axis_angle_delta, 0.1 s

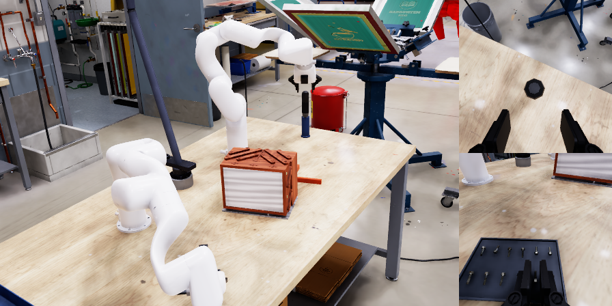R 527 -476 37, -58 66 -47, 75 66 0, 10. L 219 688 270, -22 45 -87, 90 44 0, 62. Camera 1299 -1315 907, -57 72 -39, 80 59 -7

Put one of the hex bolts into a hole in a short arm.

right position: 0.0 0.1 -0.6; rotation: -0.02 0.01 1.00 1.5
left position: 0.0 0.0 0.0
